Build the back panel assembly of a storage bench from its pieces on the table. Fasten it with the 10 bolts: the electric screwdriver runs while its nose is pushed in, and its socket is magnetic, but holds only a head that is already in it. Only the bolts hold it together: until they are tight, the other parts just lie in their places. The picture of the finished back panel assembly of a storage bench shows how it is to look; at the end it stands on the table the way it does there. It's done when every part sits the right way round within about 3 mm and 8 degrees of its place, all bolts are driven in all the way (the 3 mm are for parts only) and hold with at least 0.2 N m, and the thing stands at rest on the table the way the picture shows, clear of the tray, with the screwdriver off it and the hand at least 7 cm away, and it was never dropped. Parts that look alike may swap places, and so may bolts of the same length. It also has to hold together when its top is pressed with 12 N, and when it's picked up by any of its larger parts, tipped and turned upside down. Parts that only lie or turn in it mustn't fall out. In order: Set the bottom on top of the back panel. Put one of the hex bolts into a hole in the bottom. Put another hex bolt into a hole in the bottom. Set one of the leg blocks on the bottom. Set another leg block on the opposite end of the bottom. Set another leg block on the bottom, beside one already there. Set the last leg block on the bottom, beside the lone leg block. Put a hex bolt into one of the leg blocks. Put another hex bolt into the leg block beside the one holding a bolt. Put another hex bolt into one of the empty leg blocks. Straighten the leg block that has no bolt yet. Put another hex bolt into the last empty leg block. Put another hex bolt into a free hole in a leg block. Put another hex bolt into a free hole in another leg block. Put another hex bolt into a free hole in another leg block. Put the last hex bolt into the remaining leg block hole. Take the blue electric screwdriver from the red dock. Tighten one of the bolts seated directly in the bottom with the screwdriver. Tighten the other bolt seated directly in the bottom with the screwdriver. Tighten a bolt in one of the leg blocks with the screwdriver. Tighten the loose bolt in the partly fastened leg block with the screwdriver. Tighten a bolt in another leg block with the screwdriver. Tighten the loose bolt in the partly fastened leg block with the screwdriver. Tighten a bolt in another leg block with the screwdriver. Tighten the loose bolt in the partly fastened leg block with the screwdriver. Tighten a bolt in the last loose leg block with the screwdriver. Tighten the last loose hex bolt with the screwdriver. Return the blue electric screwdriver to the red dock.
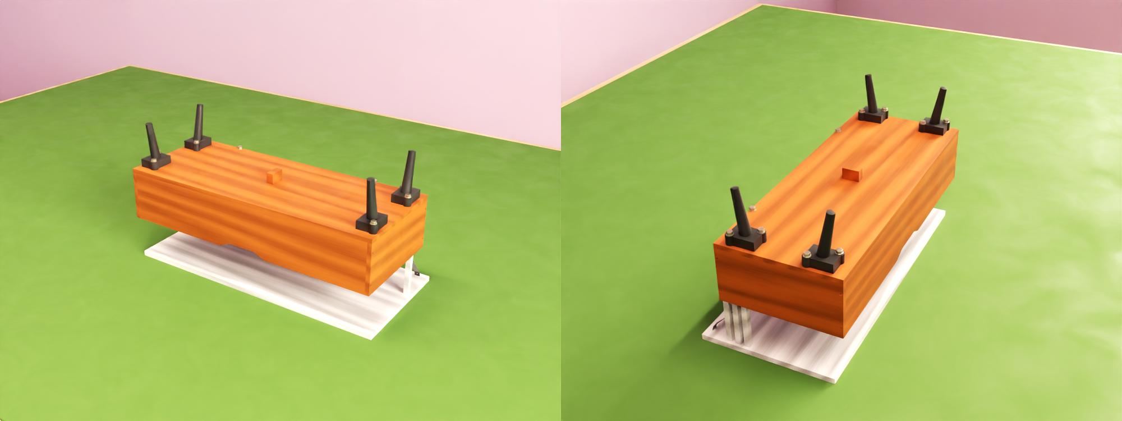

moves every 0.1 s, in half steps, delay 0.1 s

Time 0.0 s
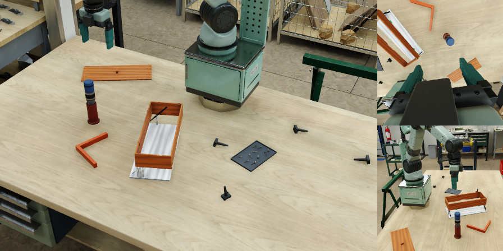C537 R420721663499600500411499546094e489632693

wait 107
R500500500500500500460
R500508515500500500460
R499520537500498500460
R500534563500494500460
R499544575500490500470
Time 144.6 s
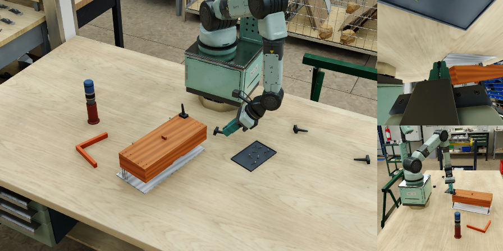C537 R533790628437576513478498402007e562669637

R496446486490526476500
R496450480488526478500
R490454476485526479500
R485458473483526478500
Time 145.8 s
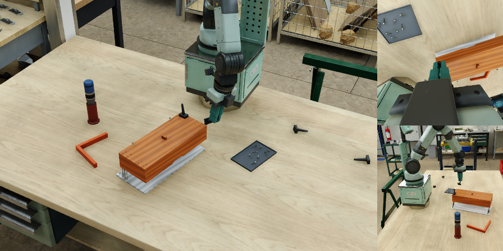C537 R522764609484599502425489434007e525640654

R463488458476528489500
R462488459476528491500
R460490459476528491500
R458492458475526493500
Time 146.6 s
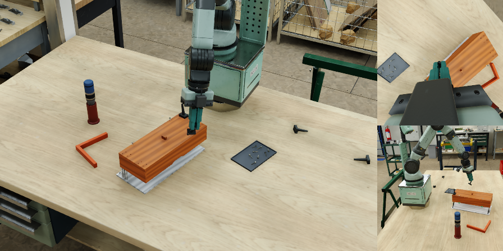C537 R504760591491595471404483476007e516639657

R456498464475526499500
R454498465473528500500
R453500467475528501500
R451500469476528503500
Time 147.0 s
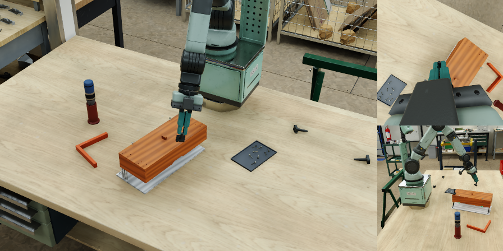C537 R494760583484588456402482498007e517641654

R449500468474528505500
R450502471475528505500
R448504472475530505500
R450506472475528507500
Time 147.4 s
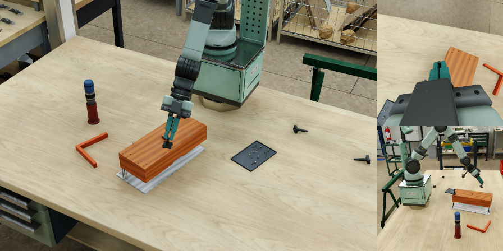C537 R483760577471579446404481523007e523645648

R452508473477528508500
R451512475479528508500
R452514479478528510500
R457516483478526510500
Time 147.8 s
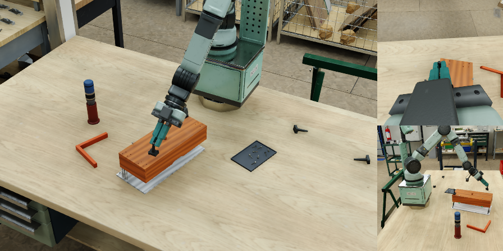C537 R472762571456567441413482545007e530654640

R466518488483522509500
R475516493488518507500
R487510496
hold
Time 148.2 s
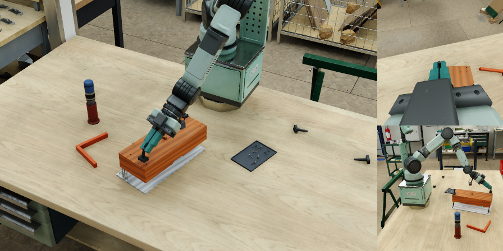C537 R465766569443558441422484560007e537665632

hold
R502502501500500500500
hold
R500500500
hold
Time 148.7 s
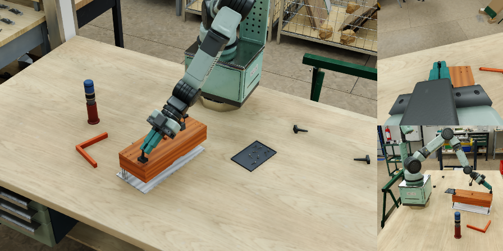C537 R465766569443557441422483560007e537666632

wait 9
R499506502502498499500
R498512501505496497500
R498512499
R500510500504498499500
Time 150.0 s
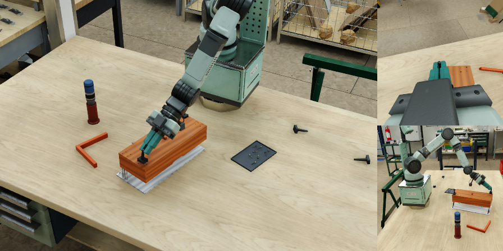C537 R465767569444559442421483559007e536666631

R500510500
R500508500
hold
R500504500
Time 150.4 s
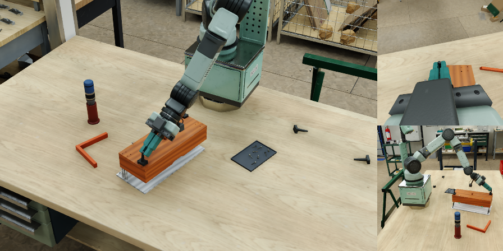C537 R465769569445560442420482558007e535667631

R500504500
R500504500
R501506502
R501506502
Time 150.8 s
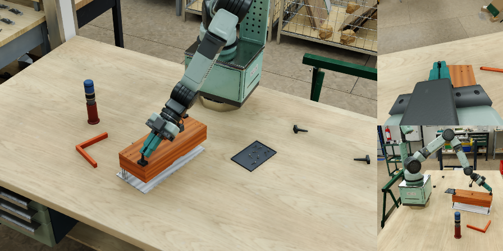C537 R465770569445560442420482558007e535667631

hold
hold
hold
hold
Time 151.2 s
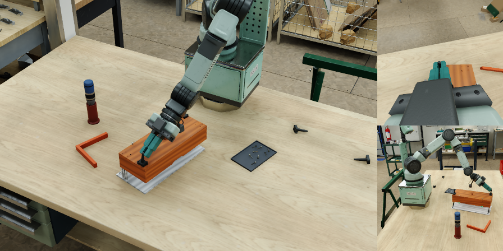C537 R465770569445560442420482558007e535668630

hold
hold
R500504500501500498514
R500504500501500498513
hold
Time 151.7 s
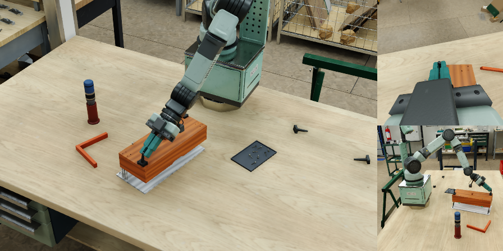C537 R465770569445560442420482558007e535668630

hold
hold
hold
hold
hold
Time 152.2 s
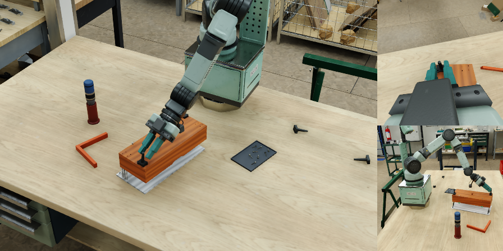C537 R465770569445560442420483558020e535668630

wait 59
R501498502
R510480509
R525462516500500500524
R554462520505494497500
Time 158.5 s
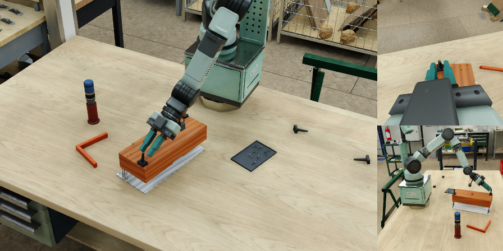C537 R467768571445560442420483558020e535666631

R584474521510488495500
R592490521516482494500
R591502523521476492500
R586508526524472490500
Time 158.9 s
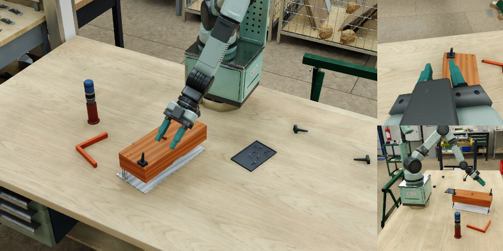C537 R484763575453567443414481547044e543657639

R580510526524472490500
R575512529526472491500
R574512531527472493500
R574512532527474493500
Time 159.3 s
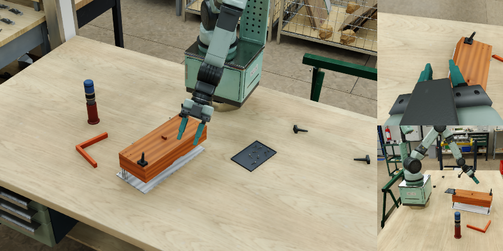C537 R501765581470580448405480525044e542649646

R575510535526474495500
R571510536526472495500
R571510536526472497500
R573512536528474498500
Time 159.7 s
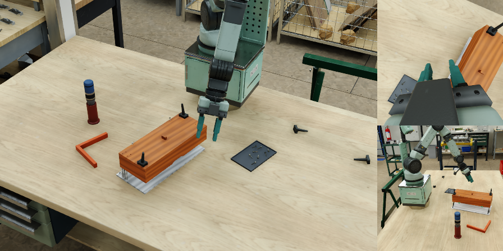C537 R517768588482590460402481501044e542645650

R573514536527474500500
R572514538527472502500
R570514540527474502500
R569516541528474504500
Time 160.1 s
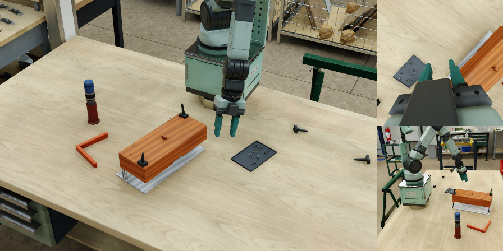C537 R533770596488596475404482478044e545644652

R565516542525474506500
R566516545525474506500
R563518546527474508500
R563518546527474508500
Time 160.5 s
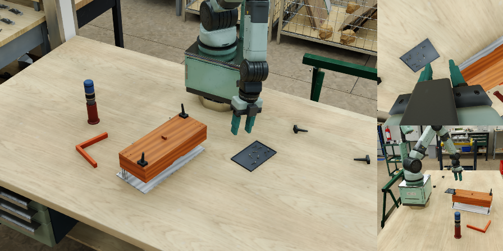C537 R547774606487599492411484457044e551645652

R565518549526474510500
R563518546526474512500
R562520544525474514500
R562520544523474513500
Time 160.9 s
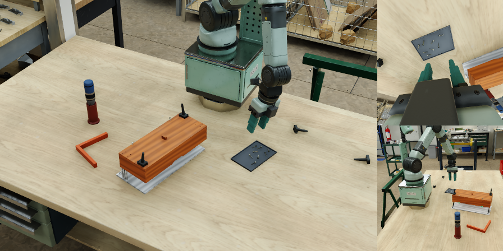C537 R560778615479597507423488437044e560650652

R563520548523474515500
R559520547522476517500
R563522548521476519500
R562522546521476519500
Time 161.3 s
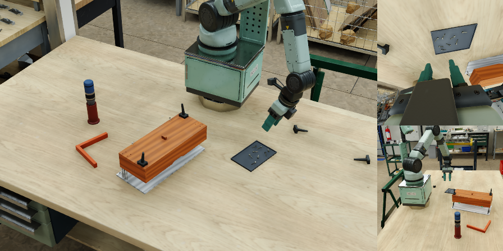C537 R574782626465592518438492422044e572658652

R560520543519474520500
R561518541517474522500
R564518544517474522500
R558518542516476524500
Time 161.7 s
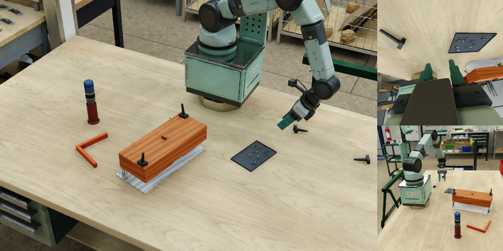C537 R588786635447582522455495411044e586669654

R560520543515476525500
R562520544513476525500
R561518541512476524500
R556516537510478524500
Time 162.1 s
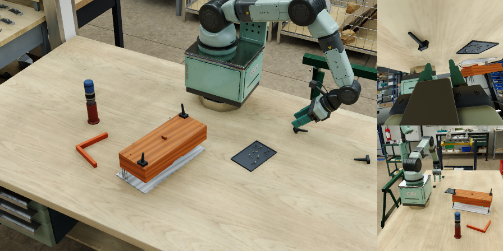C537 R601790644429568519472498404044e599684659

R547516533506482521500
R534514525505486518500
R526512518502488513500
R514508508
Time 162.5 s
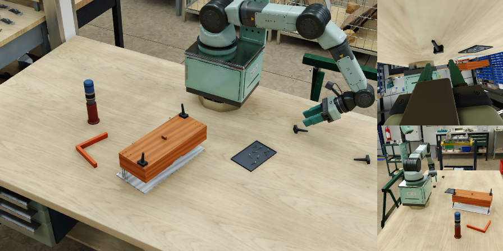C537 R610793650418556512485500401044e608700666

R505504504501498502500
hold
R498500499500500500500
hold
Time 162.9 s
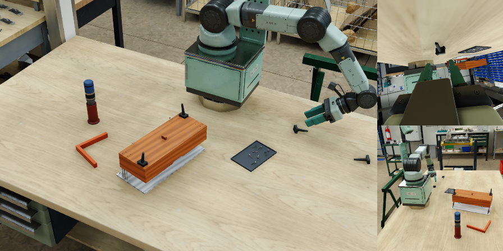C537 R611794651417554511487500401044e609703668

R500500500
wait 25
R500500500500500500476
R500510500500496500500
R501524498500492500500
R501534498500490500500
